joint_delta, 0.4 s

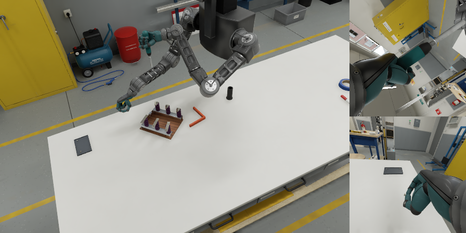R joints 28 8 -22 75 -9 -59 73, 702 -177 126, 32 30 -90, 76 -65 6, 0, tips 18 39 106, 19 51 108, 6 44 66, -10 41 59. L joints 64 7 -56 118 4 -76 -41, 532 -101 592, 99 12 -5, -12 99 5, 0, tips 36 -63 103, 20 -36 70, 6 -35 69, -9 -32 63. Torso joints 427. Base. Camera 1086 1089 1340, -37 -60 -71, -80 59 -8

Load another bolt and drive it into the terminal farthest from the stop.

R484547505521637567435501t501504498i500497498m500500500r500500500 L544603549472780643372500t499498499i502492487m500489489r499491490 B500500500
